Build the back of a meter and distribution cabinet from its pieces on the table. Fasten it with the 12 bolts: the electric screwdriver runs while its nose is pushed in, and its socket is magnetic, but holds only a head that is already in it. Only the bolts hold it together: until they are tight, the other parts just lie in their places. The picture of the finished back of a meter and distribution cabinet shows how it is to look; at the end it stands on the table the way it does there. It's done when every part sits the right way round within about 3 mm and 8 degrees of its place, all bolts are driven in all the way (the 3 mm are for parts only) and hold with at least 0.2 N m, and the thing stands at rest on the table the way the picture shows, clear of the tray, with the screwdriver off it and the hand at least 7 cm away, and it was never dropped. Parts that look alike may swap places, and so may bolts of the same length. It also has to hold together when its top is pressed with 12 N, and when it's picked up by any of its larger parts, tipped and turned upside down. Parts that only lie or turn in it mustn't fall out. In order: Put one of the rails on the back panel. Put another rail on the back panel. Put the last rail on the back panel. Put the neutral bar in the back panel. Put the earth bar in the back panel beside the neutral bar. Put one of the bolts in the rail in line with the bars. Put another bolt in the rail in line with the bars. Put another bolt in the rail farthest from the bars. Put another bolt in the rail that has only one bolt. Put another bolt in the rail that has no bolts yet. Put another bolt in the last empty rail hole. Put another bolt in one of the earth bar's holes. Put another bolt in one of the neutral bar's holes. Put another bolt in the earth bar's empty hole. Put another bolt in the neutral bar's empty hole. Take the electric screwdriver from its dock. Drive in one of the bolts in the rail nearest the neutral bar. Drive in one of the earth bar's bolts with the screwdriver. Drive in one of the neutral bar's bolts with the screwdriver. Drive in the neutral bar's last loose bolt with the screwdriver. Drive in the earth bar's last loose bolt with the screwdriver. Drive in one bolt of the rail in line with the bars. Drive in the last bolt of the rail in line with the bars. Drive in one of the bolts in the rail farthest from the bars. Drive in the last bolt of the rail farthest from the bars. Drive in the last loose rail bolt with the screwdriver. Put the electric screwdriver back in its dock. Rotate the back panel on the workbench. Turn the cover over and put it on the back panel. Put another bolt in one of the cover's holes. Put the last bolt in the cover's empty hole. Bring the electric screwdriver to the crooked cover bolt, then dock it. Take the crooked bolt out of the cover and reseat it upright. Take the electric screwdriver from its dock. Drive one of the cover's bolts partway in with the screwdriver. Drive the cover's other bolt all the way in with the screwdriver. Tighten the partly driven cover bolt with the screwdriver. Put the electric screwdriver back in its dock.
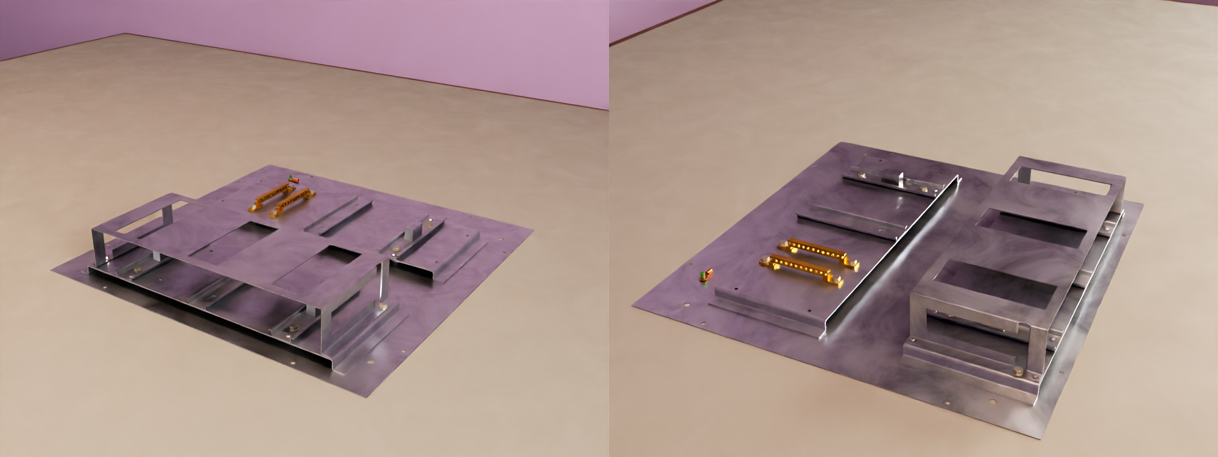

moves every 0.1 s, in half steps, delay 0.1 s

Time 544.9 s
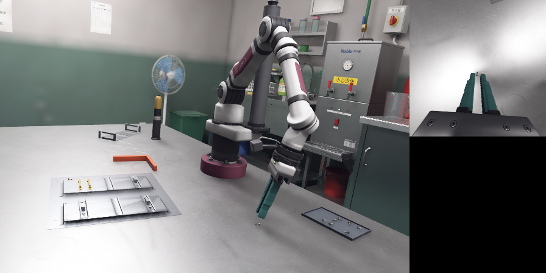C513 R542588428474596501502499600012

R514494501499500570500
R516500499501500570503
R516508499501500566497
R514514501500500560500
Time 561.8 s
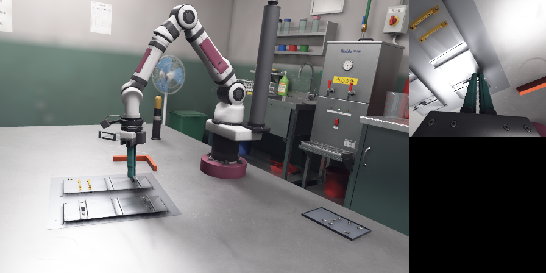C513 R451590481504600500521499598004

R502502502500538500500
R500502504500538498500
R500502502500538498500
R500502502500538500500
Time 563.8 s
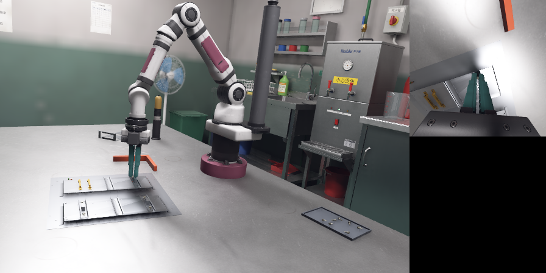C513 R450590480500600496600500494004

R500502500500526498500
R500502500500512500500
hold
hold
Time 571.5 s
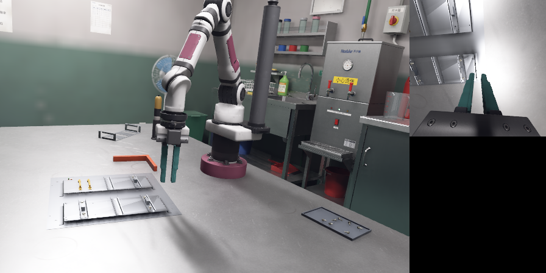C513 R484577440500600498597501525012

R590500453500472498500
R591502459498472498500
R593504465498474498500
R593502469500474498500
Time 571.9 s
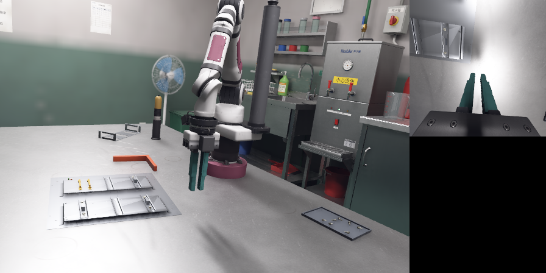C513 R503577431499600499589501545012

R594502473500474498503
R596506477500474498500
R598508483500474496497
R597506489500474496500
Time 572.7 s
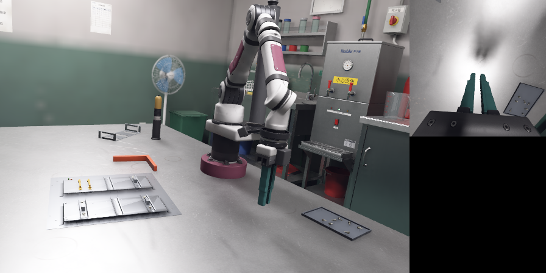C513 R546579425499600500566501575010

R599504515500476496500
R599504523500476496500
R596506527500476498500
R598510533500476498500
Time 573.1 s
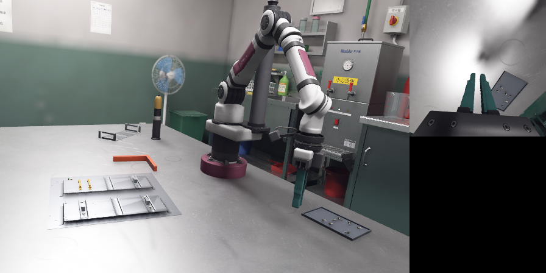C513 R567579429499600500552500586010

R596512537502476498500
R592512537502478498500
R582514534500480498500
R566516529500482498500
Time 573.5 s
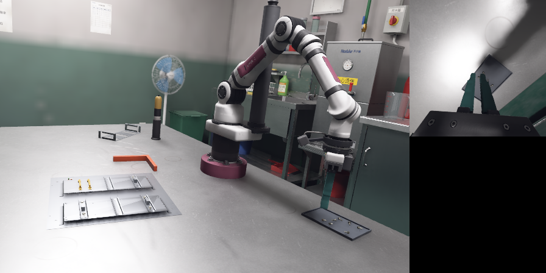C513 R587582437499600500536500593010

R547518522502488498500
R527518512502492496500
R514514507
R504508504
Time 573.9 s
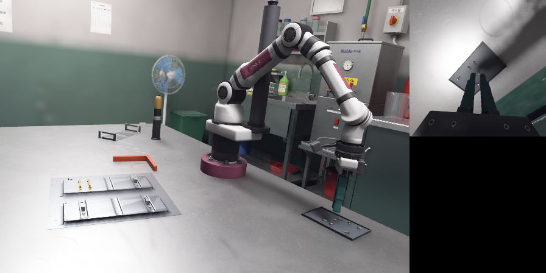C513 R595585440499600501529499596010

R500506502
hold
hold
hold
hold
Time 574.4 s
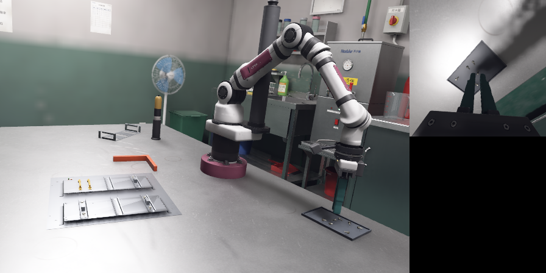C513 R596586441500600501528499596010

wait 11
R500502500
R500506500
R500512500
R500518500
R500522500
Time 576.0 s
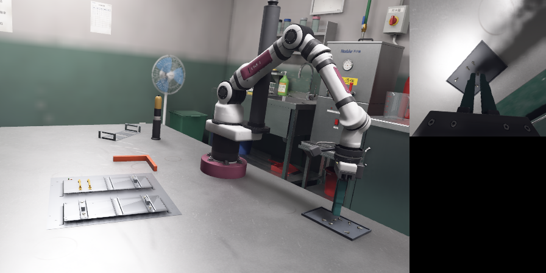C513 R596588441500600501528499596010

R502522500498500502500
R500518502
R500512500
R500508500
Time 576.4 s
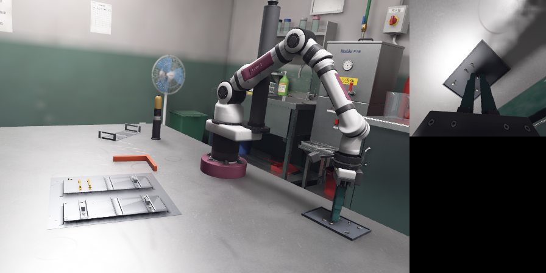C513 R596593441499600500528500596010

R500504500
R500502500
hold
R500502500
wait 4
R500502500500500500497
hold
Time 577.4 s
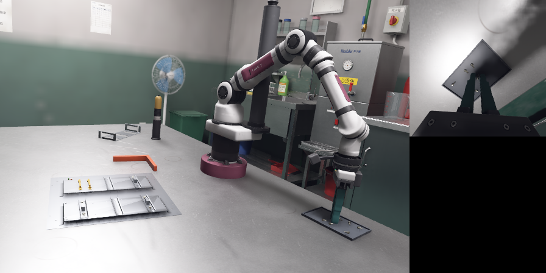C513 R596593441499600500528500596010

hold
R500502500500500500497
hold
hold
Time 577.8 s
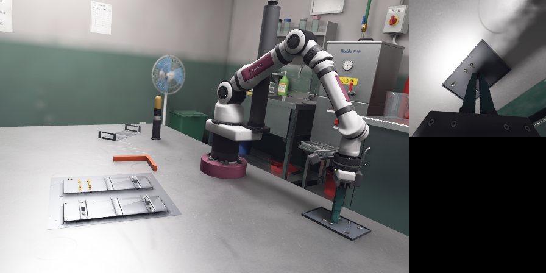C513 R596593441499600501528500596006

hold
hold
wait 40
R500500500
R500496498
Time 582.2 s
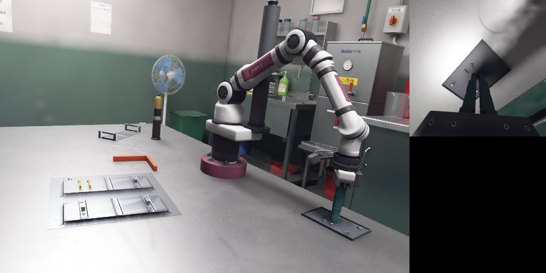C513 R596593441499600501528500596006

R498490498
R496480500
R490474497
R479472492500498500500
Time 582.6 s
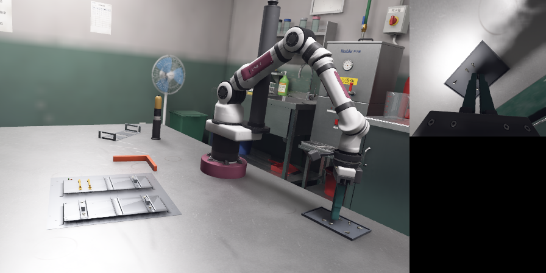C513 R595590441499600500528500596006

R459474489
R435476485500496502500
R419480482500494502500
R411486479500494502500
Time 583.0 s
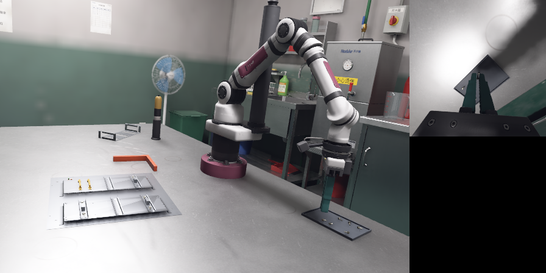C513 R585585438500600500526500597006

R405492477500494502500
R401496479500494502500
R399500478500494502500
R401506477500494502500
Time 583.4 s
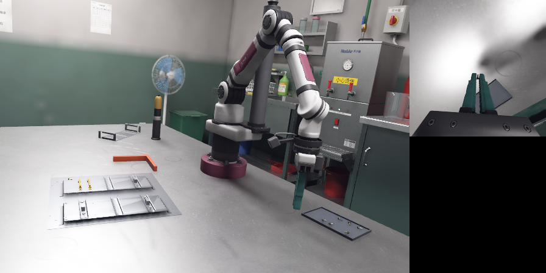C513 R564583434500600500522500598006

R404512475500494502500
R403518477500494504500
R409524481500494504500
R421528484500494502500
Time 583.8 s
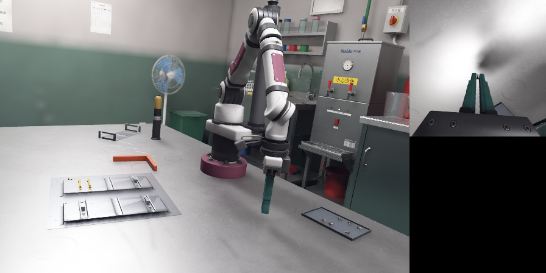C513 R543586429500600500517500599006

R435530485500494502500
R455530491
R474524494
R488518497
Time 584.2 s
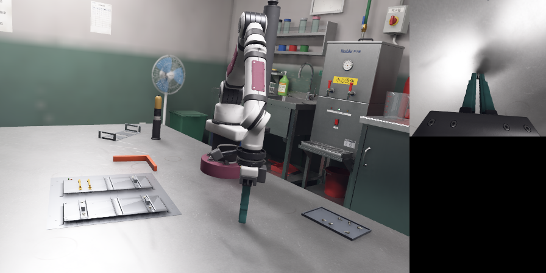C513 R531592426500600501514499599006

R496512500
R500506500
R500502500
hold
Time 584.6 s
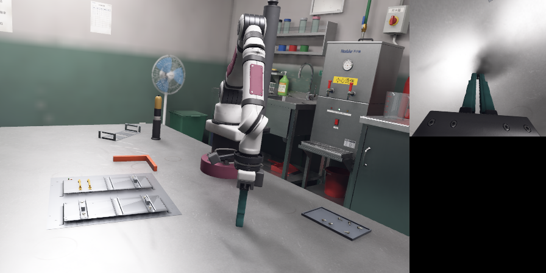C513 R530594426500600501514499599006

hold
hold
hold
hold
hold
R500502500500500500506
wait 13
R500500500
R500496498
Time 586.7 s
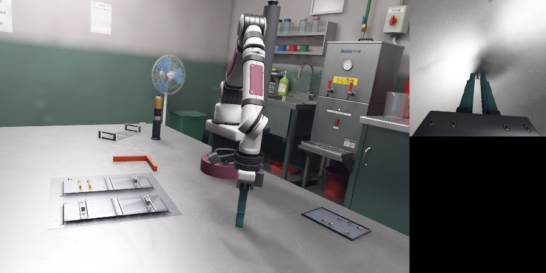C513 R530594426500600501514499599012

R500490498
R500484500500500504500
R502480500501500512500
R506478500504500522500
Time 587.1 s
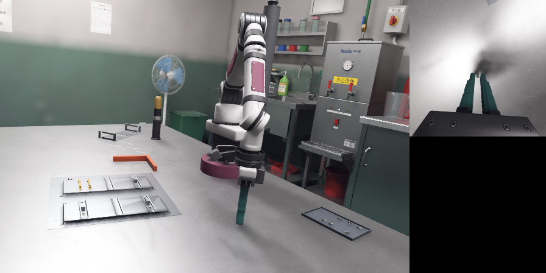C513 R530592426498600500514500599012

R508476501505500538500
R508476499508500553503
R510482499508500561500
R512486499507500567500
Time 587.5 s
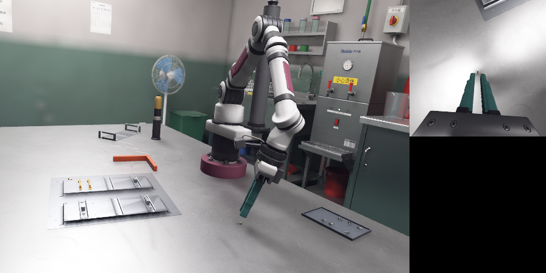C513 R532587426466594505514499599012

R512492497507500571495
R512500497509500569500
R512510497509500567500
R514514499507500563500
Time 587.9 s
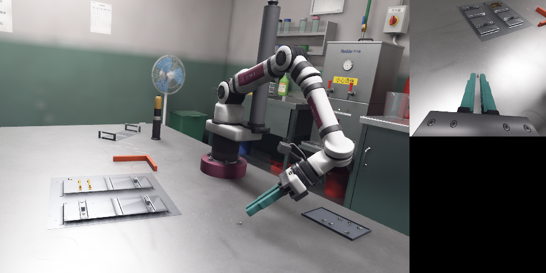C513 R533586425429570509514501599010

R512518503506500553500
R506518504505500540500
R500518504504498526500
R494514502503498514500
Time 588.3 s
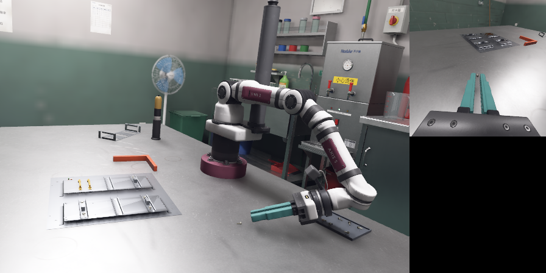C513 R535589426407534512514502599010

R494508502
R496504502
hold
hold
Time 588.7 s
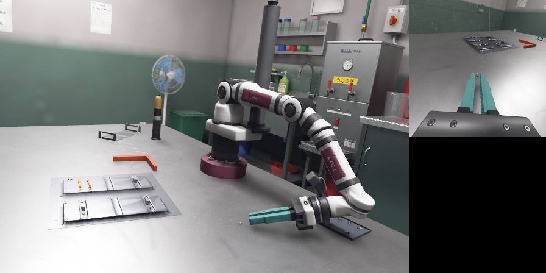C513 R534591426405530512513502599010

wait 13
R498500500
R496502500
R492504501
R488506501
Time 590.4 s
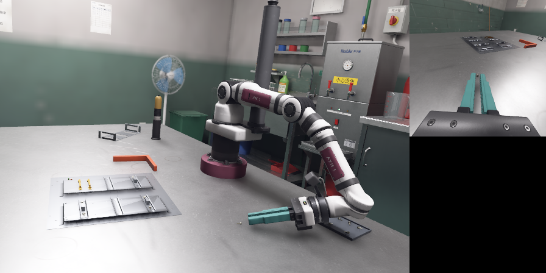C513 R534591426405530512513501599010

R486508501
R484510503
R486508501
R490506501
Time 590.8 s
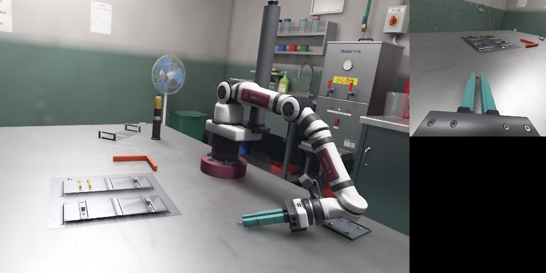C513 R531593426405530512513501599010

R494504500
R496502500
hold
hold
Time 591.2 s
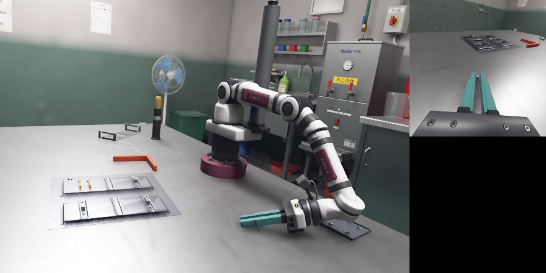C513 R529594426405530512513501599010

hold
hold
hold
hold
hold
hold
hold
hold
hold
hold
R498500500
R500500500500500500490
R500500500
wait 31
R500498500
R502494500
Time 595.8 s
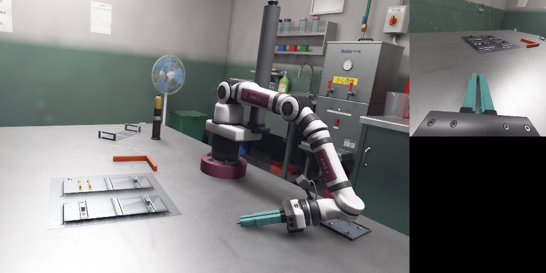C513 R529594426405530512513501599005

R502488500
R502480498502502500500
R498476502506504496500
R487472511513504491500
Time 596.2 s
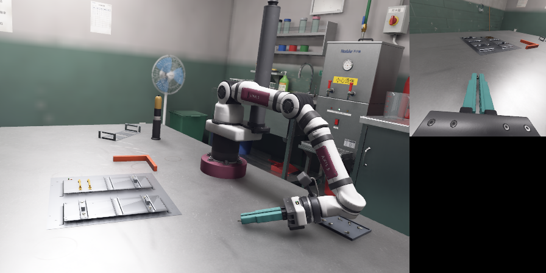C513 R529592426405530512513501599005

R470472522521508482500
R451474532530514470500
R435476541537516461500
R426480547538516453500
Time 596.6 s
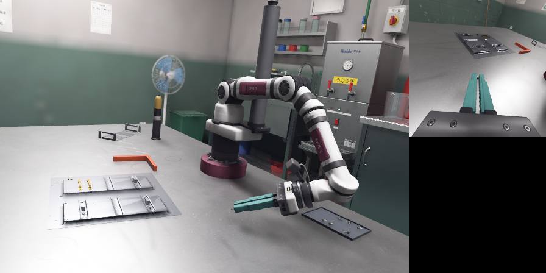C513 R524585431412541523518484597005

R422484550532516448500
R424486555526516446500
R424486555518514443500
R424484549508514442500
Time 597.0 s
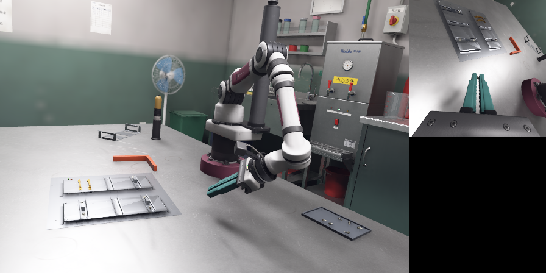C513 R508581442436563544516455588005

R423486544498514444500
R419490540488512447500
R417494538479512454500
R417496540473512462500
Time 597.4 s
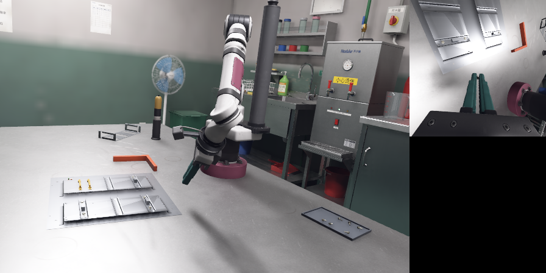C513 R494578451468581549505450586005

R415500540468512470500
R415502538463512479500
R417506536463512487500
R421512534462514493500
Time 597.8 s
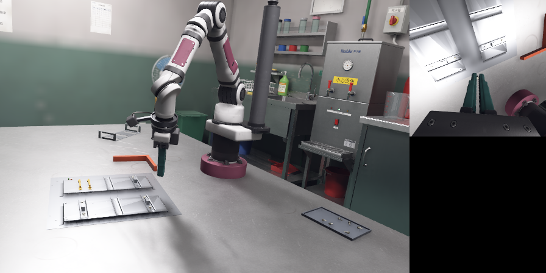C513 R474578460499596527502473596005

R432518529468514500500
R446524520478510504500
R465530513486506505500
R483528507
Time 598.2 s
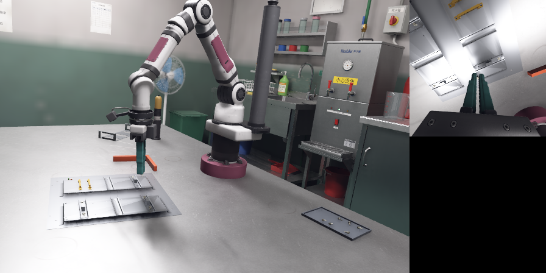C513 R461581465504600505511494599005

R494522504
R498512500
R498506500
hold
